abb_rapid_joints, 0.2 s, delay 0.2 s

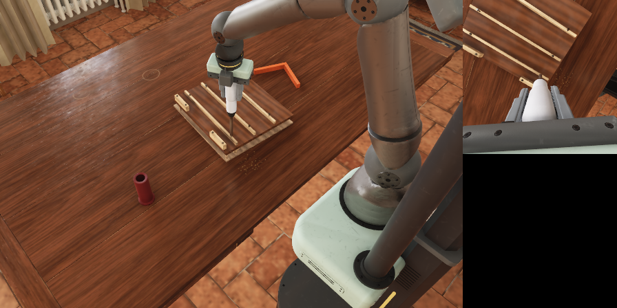R joints -24 15 -14 112 -4 51 73, 487 71 226, 6 -10 -99, -87 -50 0, 34. Torso joints 488. Base. Camera -118 625 963, 47 -43 -77, -68 -74 0
MoveAbsJ [-23.8,15.4,-13.6,112.2,-3.6,50.8,73.3], vmax, fine, tool0;
g_MoveTo 34.3;
Set_torso [488.3];
Set_base [0.0,0.0,0.0];

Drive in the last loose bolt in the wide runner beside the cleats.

MoveAbsJ [-23.8,15.2,-13.7,112.5,-3.9,50.8,73.3], vmax, fine, tool0;
g_MoveTo 24.4;
